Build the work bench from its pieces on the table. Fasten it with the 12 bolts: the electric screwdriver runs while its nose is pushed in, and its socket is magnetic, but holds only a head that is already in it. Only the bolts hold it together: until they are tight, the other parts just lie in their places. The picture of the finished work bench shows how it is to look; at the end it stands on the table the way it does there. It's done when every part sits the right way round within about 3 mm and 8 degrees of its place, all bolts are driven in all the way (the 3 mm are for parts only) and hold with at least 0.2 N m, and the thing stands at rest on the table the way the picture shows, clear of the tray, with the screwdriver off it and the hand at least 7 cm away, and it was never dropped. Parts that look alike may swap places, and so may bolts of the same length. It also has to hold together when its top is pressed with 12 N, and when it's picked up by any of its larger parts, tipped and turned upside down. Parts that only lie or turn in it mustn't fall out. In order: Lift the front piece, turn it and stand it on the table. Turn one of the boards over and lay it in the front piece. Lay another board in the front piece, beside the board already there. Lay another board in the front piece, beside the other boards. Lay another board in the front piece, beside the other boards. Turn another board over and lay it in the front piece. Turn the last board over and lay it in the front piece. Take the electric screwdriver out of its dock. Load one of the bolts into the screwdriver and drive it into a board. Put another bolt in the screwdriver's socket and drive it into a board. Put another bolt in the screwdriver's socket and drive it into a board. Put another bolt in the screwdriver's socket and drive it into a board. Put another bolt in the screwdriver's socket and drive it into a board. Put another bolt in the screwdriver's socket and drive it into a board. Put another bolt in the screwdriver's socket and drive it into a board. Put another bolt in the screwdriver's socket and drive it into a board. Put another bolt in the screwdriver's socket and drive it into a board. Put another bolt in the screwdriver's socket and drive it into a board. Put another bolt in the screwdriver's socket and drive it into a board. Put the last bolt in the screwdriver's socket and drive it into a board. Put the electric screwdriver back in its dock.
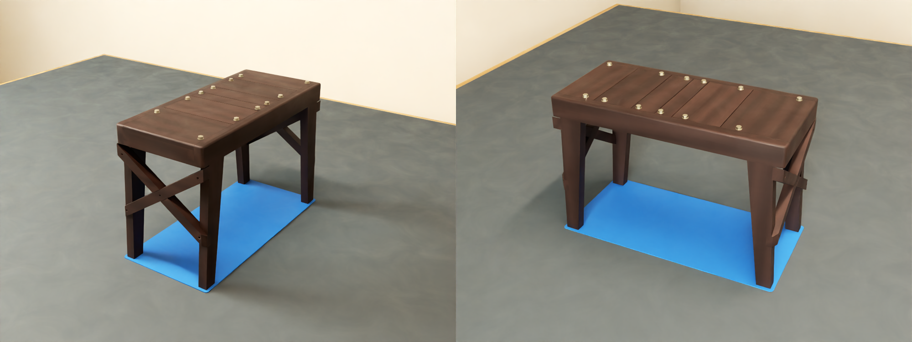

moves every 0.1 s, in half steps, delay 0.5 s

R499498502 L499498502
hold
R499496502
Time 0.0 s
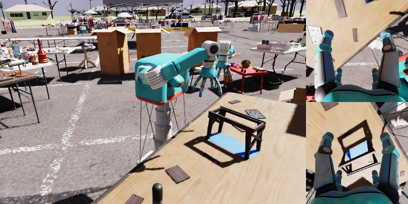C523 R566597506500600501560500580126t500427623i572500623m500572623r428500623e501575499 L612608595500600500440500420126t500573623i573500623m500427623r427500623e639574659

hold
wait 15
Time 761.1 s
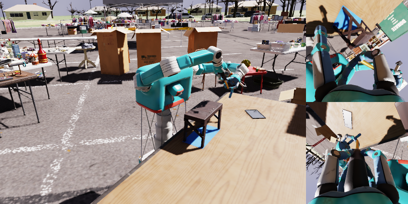C523 R610599580546576546421513559028t500479622i521500623m500521622r480500622e520570527 L626626596436547439570500428000t500506611i585500617m500494611r416500618e652612700

Rt501524486i466498477m504469480r530497481
Rt501524486i466498477m504469480r530497481 Li501500499m500502499r499500499
Rt501523487i466498477m504469480r530497481 Lt500499499r498500499
Rt501523487i466498477m504469480r530497481 Li502500498r497500498
Rt501523487i466498477m504469480r530497481 Li502500498
Rt501524486i466498477m504469480r530497481 Li503500498m500501499r498500498
Rt501524486i466498477m504469480r530497481
Rt501523487i466498477m504469480r530497482 Li502500499r498500498
Rt501523487i466498477m504469480r530498481 Li501500499r498500499
Rt501523487i466498477m504469480r530498482 L499498502t500499500i501500499r498500499
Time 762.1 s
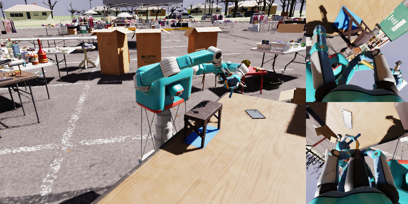C523 R610599580547576546421513559028t500479622i521500623m500521622r480500622e520570527 L626626596436547439570500428000t500506611i586500616m500495611r413500616e652612700

Rt501524486i466498477m504469480r530498481 L499500504
Rt501524486i466498477m504469480r530498481 L504506508
Rt501524486i466498476m504469480r530498481 L510514510
Rt501523487i466498477m504469480r530498481 L513520509i501500500
Rt501523487i466498477m504469480r530498481 L513520509
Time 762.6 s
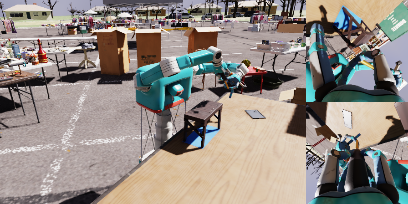C523 R610599580547576546421513559028t500479622i521500623m500521622r480500622e520570527 L626626596436547439570500428000t500506610i589500614m500494610r411500614e652612700

Rt501523487i466498477m504469480r530498482 L510512507
Rt501524486i466498476m504469480r530498481 L502504504i500500499
Rt501524486i466498476m504469480r530498481 L494492501i502500498
Rt501523487i466498477m504469480r530498482 Li501500499
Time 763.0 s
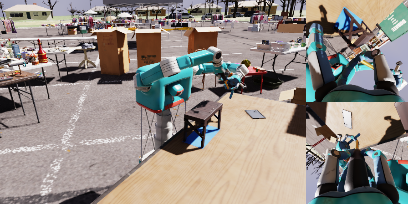C523 R610599580546576546421513559028t500480622i521500623m500521622r480500622e520570527 L627629597436547439569500428000t500506611i590500613m500494610r410500614e651613701

Rt501523487i466498477m504469480r530498482 L497494500i500500501
R499496502t501523487i466498477m504469480r530498482 Li499500501
Rt501524486i466498476m504469480r530498481
Rt501524486i466498476m504469480r530498481 Li501500499
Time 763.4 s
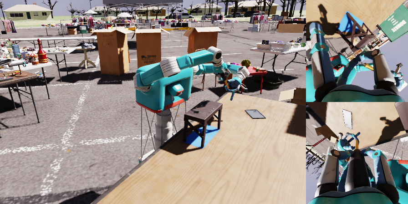C523 R610599580547576546421513559028t500480622i521500623m500521622r480500622e520570527 L629632598436547439570501428000t500505611i590500614m500495610r410500614e651614702

Rt501523487i466498477m504469480r530498482
Rt501523487i466498476m504469480r530498481
Rt501523487i466498476m504469480r530498481
Rt501524486i466498476m504469480r530498481
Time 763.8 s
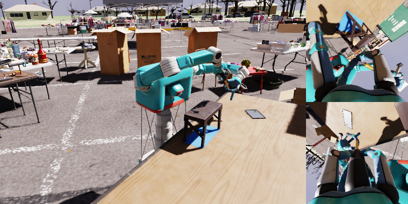C523 R610599580547576546421513559028t500479622i521500623m500521622r480500622e520570527 L629631598436547439570500428000t500505611i591500613m500495610r410500614e651614702

Rt501524487i466498477m504469480r530498482
Rt501523487i466498477m504469480r530498482
Rt501523487i466498476m504469480r530498481
Rt501524486i466498476m504469480r530498481
Rt501524486i466498476m504469480r530498481
Rt501524486i466498476m504469480r530498481
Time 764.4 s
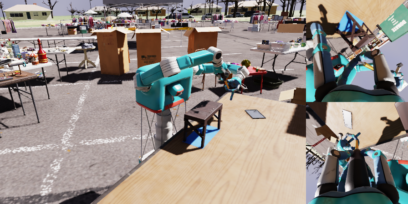C523 R610599580547576546421513559028t500480622i521500623m500521622r480500622e520570527 L629631598436547439570500428000t500505611i590500614m500495610r410500614e651614702

Rt501524486i466498476m504469480r530498481
Rt501524486i466498476m504469480r530498481
Rt501524486i466498476m504469480r530498481
Rt501524486i466498476m504469480r530498481
Rt501524486i466498476m504469480r530498481
Rt501524486i466498476m504469480r530498481
Rt501524486i466498476m504469480r530498481
Rt501524486i466498476m504469480r530498481
Rt501524486i466498476m504469480r530498481
Rt501524486i466498476m504469480r530498481
Rt501524486i466498476m504469480r530498481
Rt501524486i466498476m504469480r530498481
Rt501524486i466498476m504469480r530498481
Rt501524486i466498476m504469480r530498481
Rt501524486i466498476m504469480r530498481
Rt501524486i466498476m504469480r530498481
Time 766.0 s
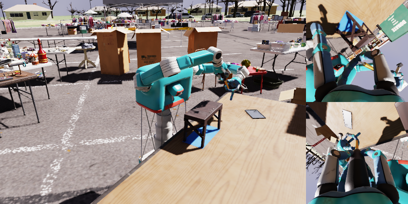C523 R610599580547576546421513559028t500479622i521500623m500521622r480500622e520570527 L629631598436547439570500428000t500505611i590500614m500495610r410500614e651614702

Rt501524486i466498476m504469480r530498481
Rt501524486i466498476m504469480r530498481
Rt501524486i466498476m504469480r530498481
Rt501524486i466498476m504469480r530498481
R497494500t501524486i466498476m504469480r530498481
R494490498t501524486i466498476m504469480r530498481
R489486495t501524486i466498476m504469480r530498481
R483480490t501524486i466498476m504469480r530498481
R477474484499500502500t501524486i466498476m504469480r530498481 L499494502
R472470474498500503500t501524486i466498476m504469480r530498481 L502492504
R467470464491500509500t501524486i466498476m504469480r530498481 L507492510501500498500
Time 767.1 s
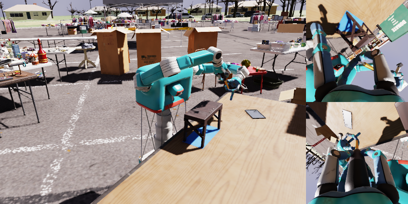C523 R610599580547576546421513559028t500479622i521500623m500521622r480500622e519570527 L629631598436547439570500428000t500505611i590500614m500495610r410500614e651614702

R461474455484500515500t501524486i466498476m504469480r529498481 L515492516505498496500
R457478447478500524500t501524487i466498477m504469480r529498482 L525496520511498491500
R454488437471502533500t501524487i466498477m504469480r530498482 L535504523520496483500
R451494428466502537500t501524486i466498476m504469480r530498482 L546514526529492474500i503500497r499500499
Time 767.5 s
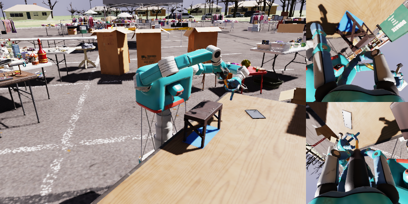C523 R606596577546576545421513559028t500479622i521500623m500521622r480500622e515568525 L629631598436547439570500428000t500505611i590500614m500495610r410500614e651613702

R449498421466500537500t501524486i466498476m504469480r530498482 L553524526536488467500t500501500m500499500r498500498
R447498417469500532500t501524486i466498476m504469480r530498481 L558536525541486463500t500503501m500497501r495500496
R447500417474502528500t501524486i466498476m504469480r530498481 L561544525543484462500t500504500i504500497m500496501r494500495
R447502417478502524500t501524486i466498476m504469480r530498481 L566548525541482461500t500504500m500495501
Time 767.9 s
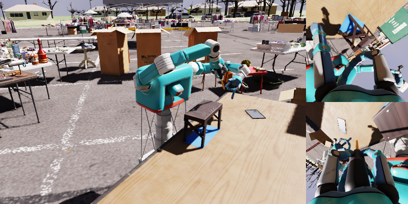C523 R598592566535587535419509558028t500479622i521500623m500521622r480500622e513563527 L633631601440554441570502429000t500505611i590500614m500495610r410500614e650609704

R447504420483502517500t501524486i466498476m504469480r530498481 L569550528538480461500t500503500
R451508425489502512500t501524486i466498476m504469480r530498481 L570552529536478464500t500503500i503500497m500497500
R459512438493502507500t501524486i466498476m504469480r530498481 L572556530531476468500i503500497
R469516455t501524486i466498476m504469480r530498481 L575558532526478472500i503500497m500498500
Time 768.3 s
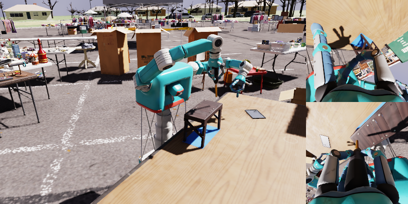C523 R587593547512599512418503557028t500479623i521500623m500521622r480500622e512560529 L646639607461581456577503437000t500507611i590500614m500493611r407500611e651603701

R480516473498500503500t501524486i466498476m504469480r530498481e479504488 L577558534519478477500m500499500
R488514486t501524486i466498476m504469480r530498481 L575558532516478482500i503500497
R495510496t501524486i466498476m504469480r530498481 L575560532511478485500i503500497
R498506499t501524486i466498476m504469480r530498481 L574556531508480489500
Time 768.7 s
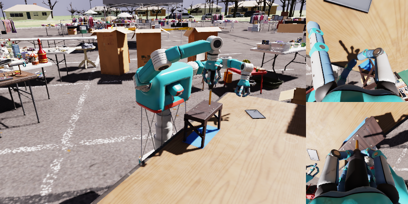C523 R576595530500600501419499558028t500479623i521500623m500521622r480500622e505561524 L662652614490597478586497450008t500511611i593500611m500489611r404500608e652603696

Rt501524486i466498476m504469480r530498481 L562546527505484494500
Rt501524486i466498476m504469480r530498481 L546534521501486496500
Rt501524486i466498476m504469480r530498481 L529522514500490497500
Rt501524486i466498476m504469480r530498481 L516512509
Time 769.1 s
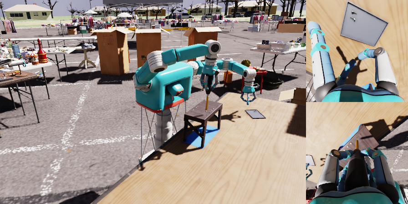C523 R572599524498600500419499558028t500479623i521500623m500521622r480500622e502562522 L679665621508599492593490464010t500512611i593500612m500488611r404500608e653607694

Rt501524486i466498476m504469480r530498481 L508504503
Rt501524486i466498476m504469480r530498481
Rt501524486i466498476m504469480r530498481 L499496502
Rt501524486i466498476m504469480r530498481
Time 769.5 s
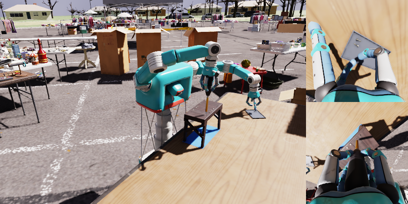C523 R573600524498600500419499559028t500479623i521500623m500521622r480500622e502562522 L692675627513599496596487475010t500512611i592500612m500488611r404500608e653611693

Rt501524486i466498476m504469480r530498481
Rt501524486i466498476m504469480r530498481
Rt501524486i466498476m504469480r530498481
Rt501524486i466498476m504469480r530498481
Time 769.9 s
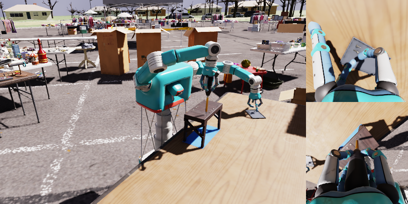C523 R573600524498600500419499559028t500479623i521500623m500521622r480500622e502562522 L694677627513599497596487476010t500512611i592500612m500488611r404500608e653611693

Rt501524486i466498476m504469480r530498481
Rt501524486i466498476m504469480r530498481
Rt501524486i466498476m504469480r530498481
Rt501524486i466498476m504469480r530498481
Rt501524486i466498476m504469480r530498481
R498498499500500497500t501524486i466498476m504469480r530498481
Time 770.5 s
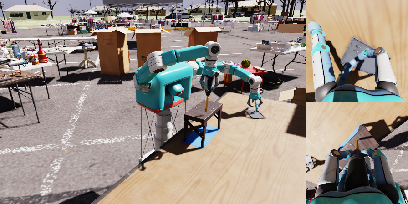C523 R573600524498600500419499559028t500479623i521500623m500521622r480500622e502562522 L694676627513599497596487476010t500512611i592500612m500488611r404500608e653611693

R498500493t501524486i466498476m504469480r530498481
R498502493t501524486i466498476m504469480r530498481
R498502499t501524486i466498476m504469480r530498481
R498502503t501524486i466498476m504469480r530498481
R498502503t501524486i466498476m504469480r530498481
R499500502t501524486i466498476m504469480r530498481
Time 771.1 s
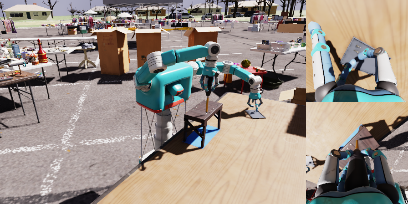C523 R573601523499600500419500559028t500479623i521500623m500521622r480500622e502562521 L694676627513599497596487476010t500512611i592500612m500488611r404500608e653611693

R499498502t501524486i466498476m504469480r530498481
Rt501524486i466498476m504469480r530498481
Rt501524486i466498476m504469480r530498481
Rt501524486i466498476m504469480r530498481
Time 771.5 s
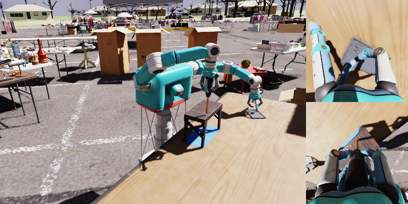C523 R572602523500600500419500559028t500480623i521500623m500521622r480500622e502563521 L694676627513599497596487476010t500512611i592500612m500488611r404500608e653611693

Rt501524486i466498476m504469480r530498481
Rt501524486i466498476m504469480r530498481
Rt501524486i466498476m504469480r530498481
Rt501524486i466498476m504469480r530498481
Rt501524486i466498476m504469480r530498481
Rt501524486i466498476m504469480r530498481
Rt501524486i466498476m504469480r530498481
Rt501524486i466498476m504469480r530498481
Rt501524486i466498476m504469480r530498481
Rt501524486i466498476m504469480r530498481
Rt501524486i466498476m504469480r530498481
Rt501524486i466498476m504469480r530498481
Rt501524486i466498476m504469480r530498481
Rt501524486i466498476m504469480r530498481
Rt501524486i466498476m504469480r530498481
Rt501524486i466498476m504469480r530498481
Rt501524486i466498476m504469480r530498481
Rt501524486i466498476m504469480r530498481
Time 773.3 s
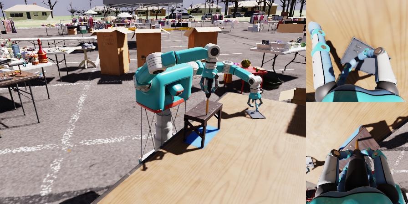C523 R573603523500600500419500559028t500479623i521500623m500521622r480500622e502563521 L694676627513599497596487476010t500512611i592500612m500488611r404500608e653611693

Rt501524486i466498476m504469480r530498481
Rt501524486i466498476m504469480r530498481
Rt501524486i466498476m504469480r530498481
Rt501524486i466498476m504469480r530498481
Rt501524486i466498476m504469480r530498481
Rt501524486i466498476m504469480r530498481
Rt501524486i466498476m504469480r530498481
Rt501524486i466498476m504469480r530498481
Rt501524486i466498476m504469480r530498481
R499496502t501524486i466498476m504469480r530498481 L499500502
R499500502t501524486i466498476m504469480r530498481 L499506502
R499502502t501524486i466498476m504469480r530498481 L499516502
R499504502t501524486i466498476m504469480r530498481 L499524502498502499500
R499504502t501524486i466498476m504469480r530498481 L499522502498504499500
R497504500t501524486i467498477m504469480r530498481 L499516502
R497508500t501524486i467498477m504469480r530498481 L498508499
R497510500t501524486i467498477m504469480r530498481
R499508502500500500500t501523487i467498478m504469481r530498481
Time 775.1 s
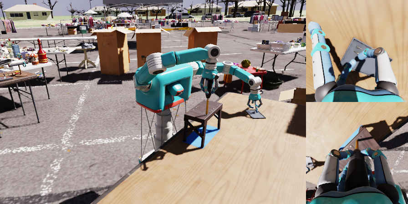C523 R573604523500600500419500559028t500480623i521500623m500521622r480500622e502564521 L694680627513599496596486475010t500512611i592500612m500488611r404500608e653613693

R500508500t501523487i467498478m504469481r530498481
R498508499t501523487i467498478m504469481r530498481
R498510499t501524486i467498478m504469481r530498481
Rt501524486i467498478m504469481r530498481
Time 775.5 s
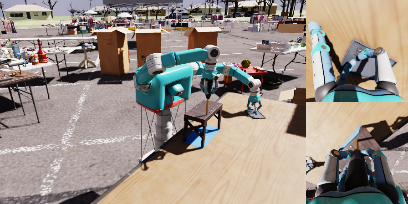C523 R573605523500600500419500559028t500480622i520500623m500521622r480500622e501564520 L694683627513599496596486474010t500512611i592500612m500488611r404500608e653614692

R497510500t501523487i467498478m504469481r530498481
Rt501523487i467498478m504469481r530498481
R498510499t501523487i467498478m504469481r530498481
Rt501523487i467498478m504469481r530498481
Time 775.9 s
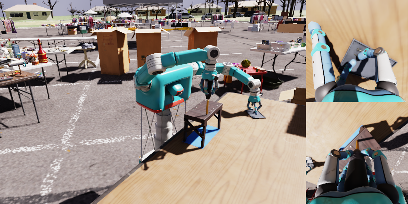C523 R573605523501600500419501559028t500480623i520500623m500521622r480500622e501564520 L694683627513599496596486474010t500512611i592500612m500488611r404500608e653614692

Rt501523487i467498478m504469481r530498481
Ri467498478m504469481r530498481
Ri467498478m504469481r530498481
Ri467498478m504469481r530498481
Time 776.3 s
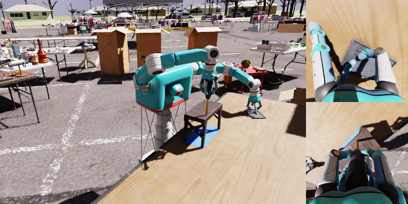C523 R572605523501600500419501559028t500480622i520500623m500521622r480500622e501564520 L694683627513599496596486474010t500512611i592500612m500488611r404500608e653614692

Ri467498478m504469481r530498481
Ri467498478m504469481r530498481 L500500500
Ri467498478m504469481r530498481 L500504500
Ri467498478m504469481r530498481 L499508502
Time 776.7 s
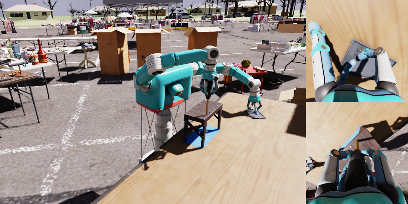C523 R573605523501600500419501559028t500480622i520500623m500521622r480500622e501564520 L694683627513599496596486474010t500512611i592500612m500488611r404500608e653614692

Ri467498478m504469481r530498481 L499512502
Ri467498478m504469481r530498481 L500510500
Rt501523486i467498478m504469481r530498481 L500506500t500496500i504500496m500504500
Rt501523486i467498478m504469481r530498481 Lm500504501
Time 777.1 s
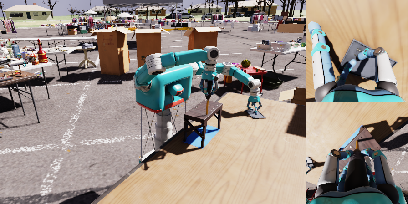C523 R573606523501600500419501559028t500480623i520500623m500521622r480500622e501564520 L694683627513599496596486474010t500512611i592500612m500488611r404500608e653614692

R500508500i467498478m504469481r530498481 Lt500495500
Rt501523487i467498478m504469481r530498481 Lt500495500m500503501
Rt501523487i467498478m504469481r530498481 Lt500495500m500503501
Rt501523487i467498478m504469481r530498481 L500500500m500503501
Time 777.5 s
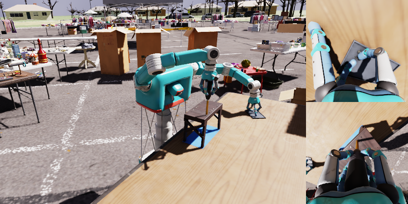C523 R572606523501600500419501559028t500480622i520500623m500521622r480500622e501564520 L694686627513599496596486474008t500511611i592500612m500489610r404500608e653616692

Rt501523487i467498478m504469481r530498481 Lt500499498i503500497m500501499r501500501
Rt501523487i467498478m504469481r530498481 Lt500498497i501500499m500503497r504500503
Rt501523487i467498478m504469481r530498481 Li499500501r505500504
Rt501523487i467498478m504469481r530498481 Lt500498499i499500501m500503498r505500504
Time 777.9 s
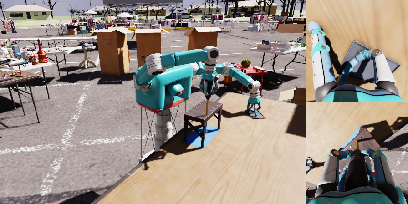C523 R572606523501600500419501559028t500480622i520500623m500521622r480500622e501564520 L694686627513599496596486474000t500506611i592500612m500494610r404500608e653616692

Rt501523487i467498478m504469481r530498481 Li499500501r504500503
Rt501523487i467498478m504469481r530498481 Li498500501r505500503
Rt501523487i467498478m504469481r530498481 Lr505500503
Rt501523487i467498478m504469481r530498481 L500496500i498500501
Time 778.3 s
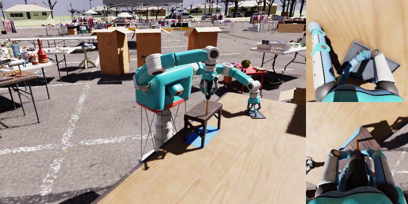C523 R572606523500600500419501559028t500480622i520500623m500521622r480500622e501564520 L694686627513599496596486474000t500506610i591500613m500494610r407500611e653616692

Rt501523487i467498478m504469481r530498481 L500492500502502501500i496500503r502500502
Rt501523487i467498478m504469481r530498481 L496488499503510502500i494500504m500504498
Rt501523487i467498478m504469481r530498481 L490486497505522506500r502500502
Rt501523487i467498478m504469481r531498481 L485486494506534512500i497500502r504500503
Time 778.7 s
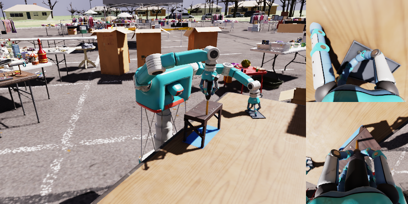C523 R572606523500600500419501559028t500480622i520500623m500521622r480500622e501564520 L694686627513599495596486474000t500505611i590500614m500494610r410500613e653616692

Rt501523487i467498478m504469481r531498481 L481490491508542516500i498500501m500504497r505500503
Rt501523487i467498478m504469480r531498480 L486498492505536514500i498500501r505500503
Rt501523487i467498478m504469480r531498480 L491504496504524508500
Ri467498478m504469480r531498480 L494508501502512504500
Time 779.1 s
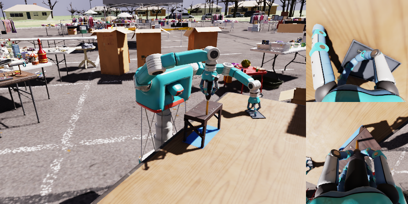C523 R573606523500600500419500559028t500480622i520500623m500521622r480500622e501565520 L693684627511599497593489466000t500505611i585500617m500494610r412500614e653615691

Ri467498478m504469480r531498480 L496508502m500503498r502500501
Ri467498478m504469480r531498480 L500504500t500499500m500501499r501500501
Ri467498478m504469480r531498480 Lt500501500m500499500r501500500
Ri467498478m504469480r531498480 Lt500503500m500498500r501500500
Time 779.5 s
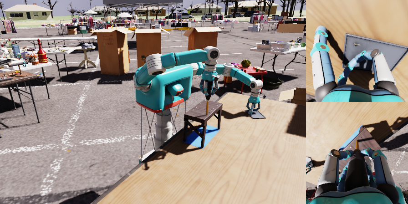C523 R573606523500600500419501558028t500480622i521500623m500521622r480500622e501564520 L690684626501600499582499443000t500505611i583500618m500494610r415500617e654616688

Ri467498478m504469480r531498480 Lt500504500m500496500r501500500
Ri467498478m504469480r531498480 Lt500504500
Ri467498478m504469480r531498480 Lr501500501
Ri467498478m504469480r531498480
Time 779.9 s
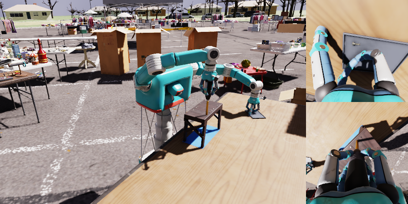C523 R572606523500600500419501559028t500480622i521500623m500521622r480500622e501564520 L689685625500600499581499442000t500505611i584500618m500494610r415500617e654616687

Ri467498478m504469480r531498480
Ri467498478m504469480r531498480
Ri467498478m504469480r531498480
Ri467498478m504469480r531498480 Li498500501r502500501
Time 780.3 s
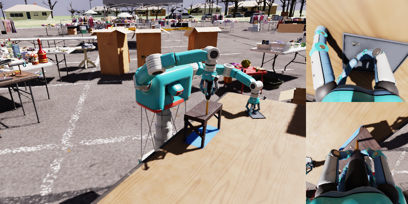C523 R572606523500600500419501559028t500480622i521500623m500521622r480500622e501564520 L689685625500600500581500442006t500510611i584500618m500490610r415500616e654616687

Ri467498478m504469480r531498480
Ri467498478m504469480r531498480 Lr502500502
Ri467498478m504469480r531498480
Ri467498478m504469480r531498480 Li498500502
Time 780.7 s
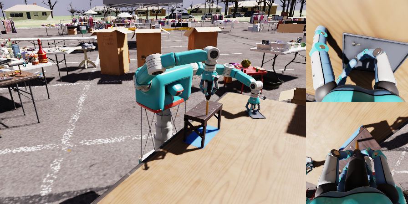C523 R572606523500600500419501559028t500480622i521500623m500521622r480500622e501565520 L689685625500600500581500442006t500510611i584500618m500490610r415500616e654616687

Ri467498478m504469480r531498480 L502500501r501500501
Ri467498478m504469480r531498480 L502504501i497500502
Ri467498478m504469480r531498480 L500508503i498500501
Ri467498478m504469480r531498480 L500510503i502500498r498500499
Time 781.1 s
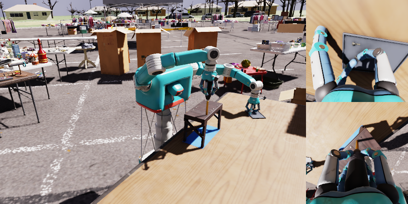C523 R572606523500600500419501559028t500480622i521500623m500521622r480500622e501564520 L689685625500600500581499442006t500510611i584500618m500490610r415500617e654616687

Ri467498478m504469480r531498480 Lt500495500i512500491m500504500r490500492
Ri467498478m504469480r531498480
Ri467498478m504469480r531498480 Lt500495500
Ri467498478m504469480r531498480 L500504503m500501501
